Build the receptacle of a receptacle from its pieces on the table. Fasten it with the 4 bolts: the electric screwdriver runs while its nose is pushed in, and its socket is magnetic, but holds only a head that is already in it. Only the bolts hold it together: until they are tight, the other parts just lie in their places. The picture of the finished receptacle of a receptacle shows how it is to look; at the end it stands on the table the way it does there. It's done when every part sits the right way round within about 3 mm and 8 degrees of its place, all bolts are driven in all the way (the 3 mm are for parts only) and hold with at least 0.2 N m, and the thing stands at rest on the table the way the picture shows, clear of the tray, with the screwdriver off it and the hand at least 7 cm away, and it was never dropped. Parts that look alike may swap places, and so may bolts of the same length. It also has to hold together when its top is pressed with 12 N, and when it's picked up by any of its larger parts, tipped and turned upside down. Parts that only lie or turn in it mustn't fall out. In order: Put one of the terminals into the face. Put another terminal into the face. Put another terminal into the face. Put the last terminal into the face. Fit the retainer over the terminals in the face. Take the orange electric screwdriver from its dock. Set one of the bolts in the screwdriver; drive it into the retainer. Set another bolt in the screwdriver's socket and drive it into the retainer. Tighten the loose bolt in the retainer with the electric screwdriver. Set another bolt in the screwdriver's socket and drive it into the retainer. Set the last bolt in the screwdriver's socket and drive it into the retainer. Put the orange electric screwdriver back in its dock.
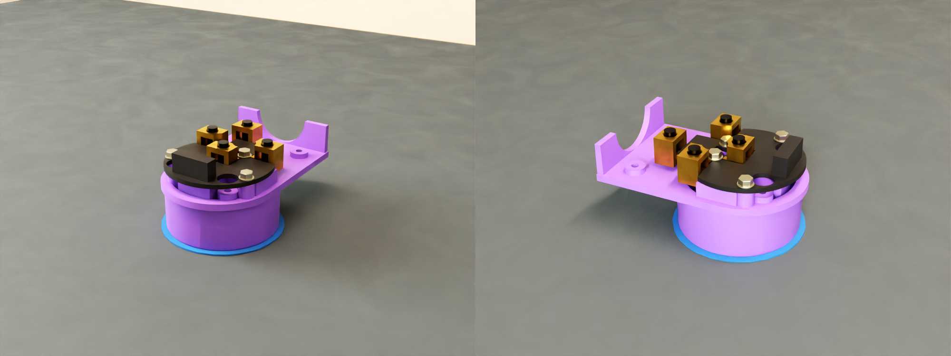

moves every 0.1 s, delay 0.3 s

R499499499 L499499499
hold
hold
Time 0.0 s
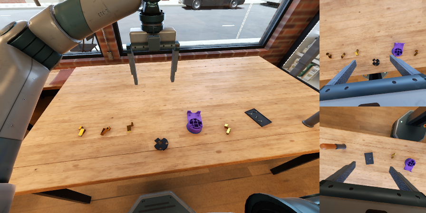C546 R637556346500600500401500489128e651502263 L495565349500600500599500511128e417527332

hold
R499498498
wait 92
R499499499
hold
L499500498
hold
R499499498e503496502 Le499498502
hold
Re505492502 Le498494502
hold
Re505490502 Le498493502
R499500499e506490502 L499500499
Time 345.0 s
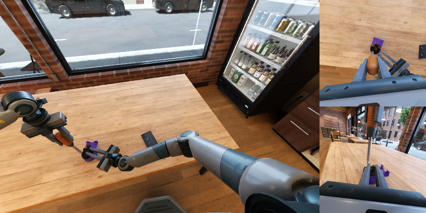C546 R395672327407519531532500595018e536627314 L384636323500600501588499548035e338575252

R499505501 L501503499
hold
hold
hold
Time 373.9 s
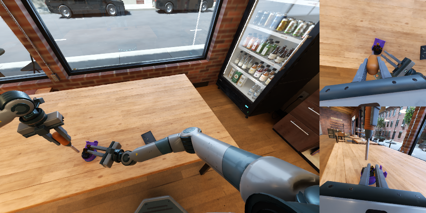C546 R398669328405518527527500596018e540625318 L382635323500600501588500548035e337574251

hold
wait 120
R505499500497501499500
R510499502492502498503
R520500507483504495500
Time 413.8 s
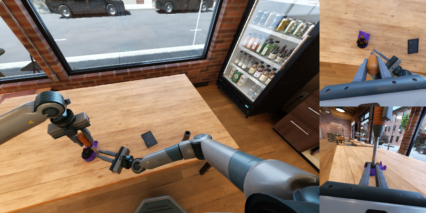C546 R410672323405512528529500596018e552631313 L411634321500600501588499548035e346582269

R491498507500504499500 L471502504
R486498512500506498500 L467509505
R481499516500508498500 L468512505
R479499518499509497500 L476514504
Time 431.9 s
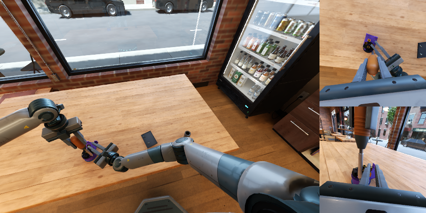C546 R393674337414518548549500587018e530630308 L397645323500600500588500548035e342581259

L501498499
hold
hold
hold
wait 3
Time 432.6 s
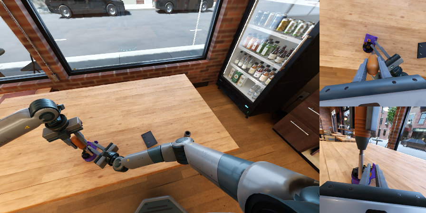C546 R393674337414518548549500587018e530630308 L398645323500600500588500548035e342582260

hold
hold
hold
hold
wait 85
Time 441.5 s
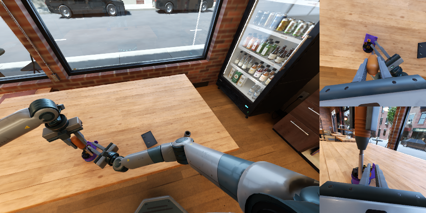C546 R393674337414518548549500587018e530630308 L398645323500600500588500548035e342582260

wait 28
L501495499
L501492499
L502488499
L502486499
L501488500
L498491501
L497495502
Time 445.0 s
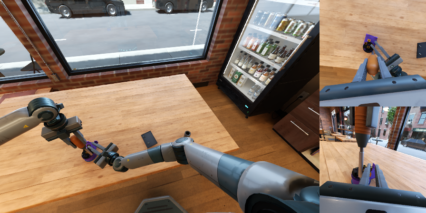C546 R393674337414518548549500587018e530630308 L398643323500600500588500548035e342581260

hold
hold
L501497500501500501500
hold
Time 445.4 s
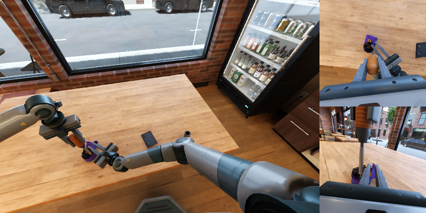C546 R393674337414518548549500587018e530630308 L397641324500600500588500548035e342580260

hold
L501498499500500500500
hold
hold
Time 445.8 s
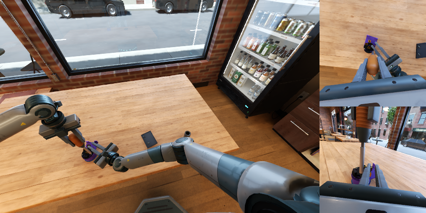C546 R393674337414518548549500587018e530630308 L397641324500600501588500548035e342580260

hold
hold
hold
hold
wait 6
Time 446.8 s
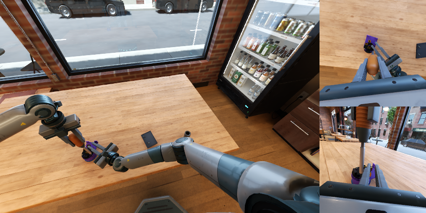C546 R393674337414518548549500587018e530630308 L397641324500600501588500548035e342580260

hold
hold
hold
hold
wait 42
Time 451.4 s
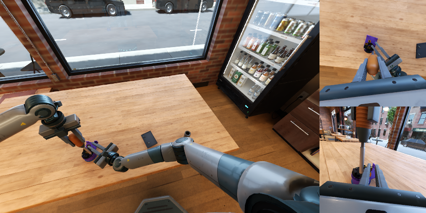C546 R393674337414518548549500587018e530630308 L397641324500600501588500548035e342580260

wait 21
L500499499
L500500499
L499501499
L500501499
L500501499
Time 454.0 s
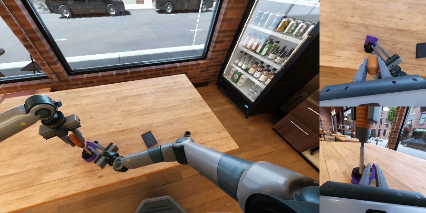C546 R393674337414518548549500587018e530630308 L397641324500600501588500548035e342580260

hold
L501500499
hold
L501500499
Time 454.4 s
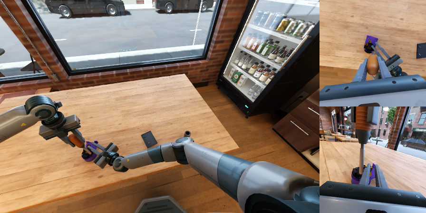C546 R393674337414518548549500587018e530630308 L396642324500600501588500548035e341580260

hold
L501500499
hold
L501500499
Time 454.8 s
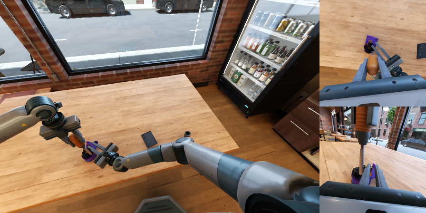C546 R393674337414518548549500587018e530630308 L396643324500600501588500548035e342580259

hold
L502500499
L502500499
L502500500
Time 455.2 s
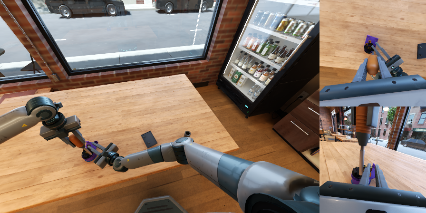C546 R393674337414518548549500587018e530630308 L396644324500600501588500548035e342580259

L502500500
hold
L501500499
hold
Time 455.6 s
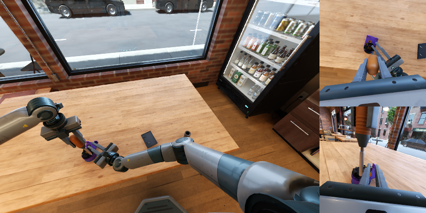C546 R393674337414518548549500587018e530630308 L396644324500600500588500548035e342581259

L501500498
hold
L502500499
L501498499
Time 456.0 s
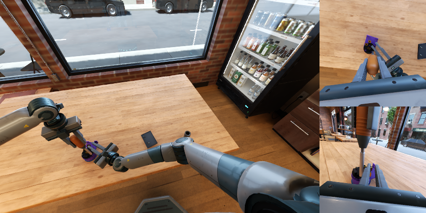C546 R393674337414518548549500587018e530630308 L396645324500600500588500548035e342581259

hold
hold
hold
hold
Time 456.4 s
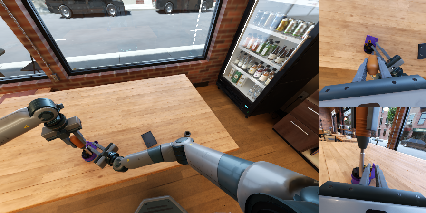C546 R393674337414518548549500587018e530630308 L396645324500600501588500548035e342581259

hold
hold
hold
hold
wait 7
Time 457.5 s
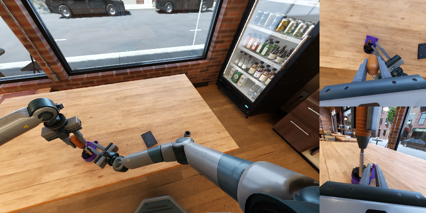C546 R393674337414518548549500587018e530630308 L396645324500600501588500548035e342581259

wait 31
L502499499
L502501499
L502502499
L501503499
L501503499
hold
L501502499
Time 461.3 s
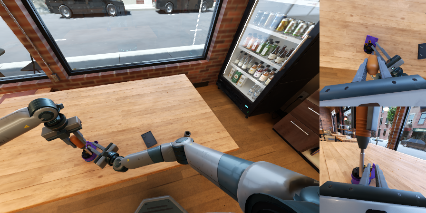C546 R393674337414518548549500587018e530630308 L396645324500600501588500548035e342581260

L501503499
hold
hold
hold
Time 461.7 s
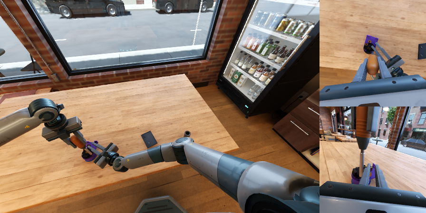C546 R393674337414518548549500587018e530630308 L396646325500600501588500548035e342581260

hold
L501502499
L501503499
hold
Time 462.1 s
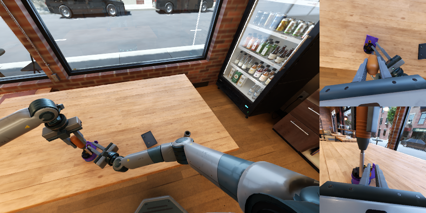C546 R393674337414518548549500587018e530630308 L396646325500600501588500548035e342582260

hold
hold
hold
L501503499
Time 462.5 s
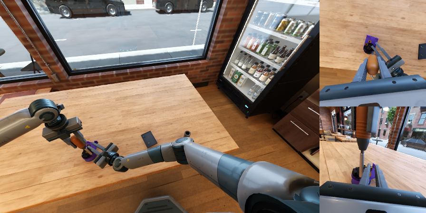C546 R393674337414518548549500587018e530630308 L396646325500600500588500548035e342582260

hold
hold
hold
hold
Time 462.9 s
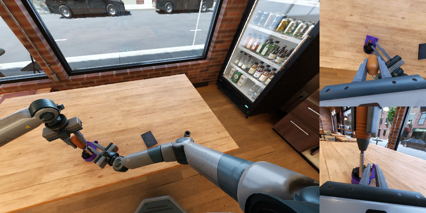C546 R393674337414518548549500587018e530630308 L396646325500600500588500548035e342582260

L501503499
hold
hold
hold
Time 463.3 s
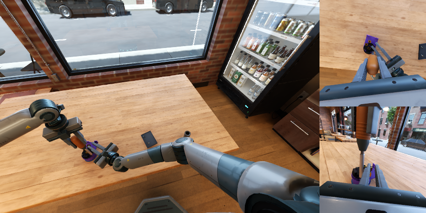C546 R393674337414518548549500587018e530630308 L396647325500600500588500548035e342582260

hold
L501503499
hold
hold
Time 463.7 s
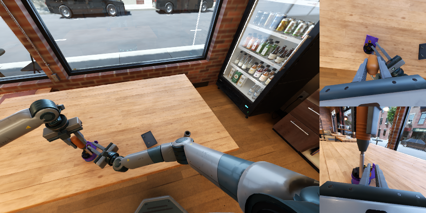C546 R393674337414518548549500587018e530630308 L396647325500600500588500548035e342582260

hold
hold
hold
L501503499
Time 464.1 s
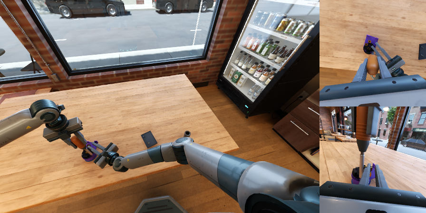C546 R393674337414518548549500587018e530630308 L396647325500600500588500548035e342582260

hold
hold
hold
hold
hold
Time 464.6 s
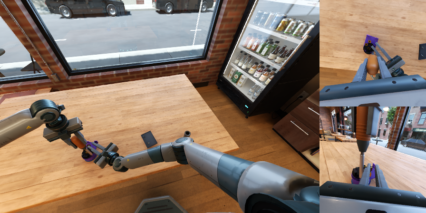C546 R393674337414518548549500587018e530630308 L396647325500600500588500548035e342582260

hold
hold
Le502510497
hold
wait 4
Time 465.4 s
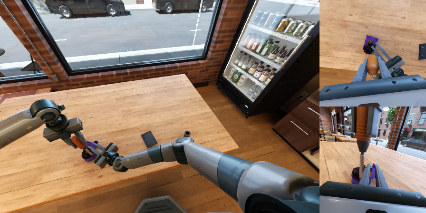C546 R393674337414518548549500587018e530630308 L396647325500600500588500548035e342584259

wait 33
R501501499
R501502499
R501504499
R501503499
R501502500 L501502499
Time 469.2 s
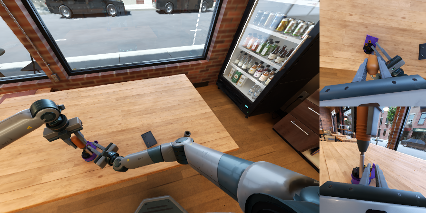C546 R393674337414518548549500587018e530630308 L396647325500600500588500548035e342584259

R501501500 L501500499
L501496498
L501490498
L501482498
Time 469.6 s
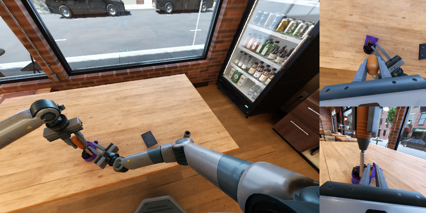C546 R393675337414518548549500587018e529631308 L396647325500600500588500548035e342584260

L501473499
L501463499
R502499500 L497463498
R502497500 L486471497
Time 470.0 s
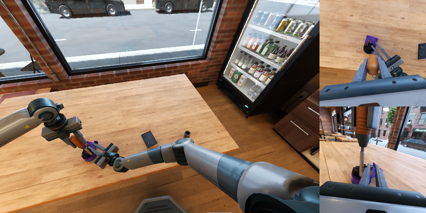C546 R393675337414518548549500587018e530631307 L396644324500600501588500548035e342583259

R502495500 L475482497
R501495499 L466491497
R500495499 L465499498
L473508497
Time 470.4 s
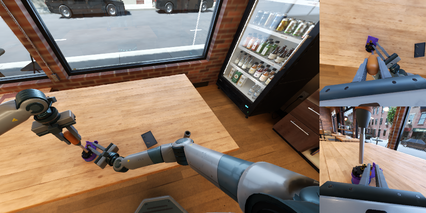C546 R393675337414518548549500587018e530631307 L394634324500600501588500548035e341579259

R501497499 L484516498
L493522498
L498523499
L501519499
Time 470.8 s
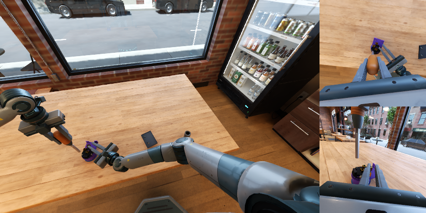C546 R393674337414518548549500587018e530630308 L383635324500600500588500548035e338574253

L501512499
L502505499
L502501499
hold
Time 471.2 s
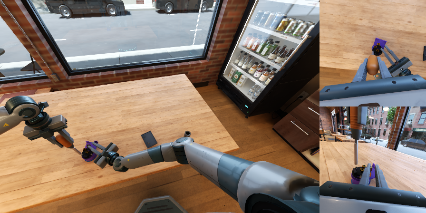C546 R393674337414518548549500587018e530630308 L382642323500600500588500548035e338576251

R501499499
hold
hold
hold
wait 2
